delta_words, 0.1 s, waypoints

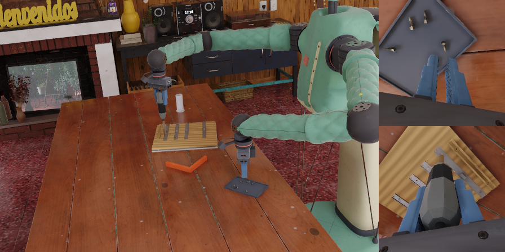R -188 686 1929, 0 100 0, -83 0 56, 34. L 149 856 1490, 0 100 0, 13 0 99, 12. Camera 1659, -3 39 92, 100 8 0

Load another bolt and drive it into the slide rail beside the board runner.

R down 4 tipaway 0 close 34 L right 0
